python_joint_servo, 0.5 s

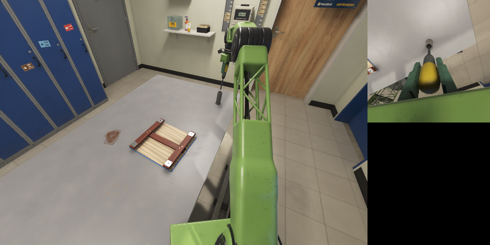R joints 12 52 51 2 75 -56, 1075 -211 284, 3 3 -100, 68 -73 -1, 34. Torso joints 580. Base. Head -5 42. Camera 23 187 748, 74 -7 -67, -9 -100 0
arm.servo_j([0.214, 0.911, 0.894, 0.037, 1.315, -0.975])
arm.gripper.move(0.034)
torso.move(0.580)
base.move(0.000, 0.000, 0.000)
head.move(-0.089, 0.733)

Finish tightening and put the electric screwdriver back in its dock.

arm.servo_j([0.213, 0.937, 0.971, 0.038, 1.211, -0.977])
arm.gripper.move(0.022)
head.move(-0.086, 0.734)
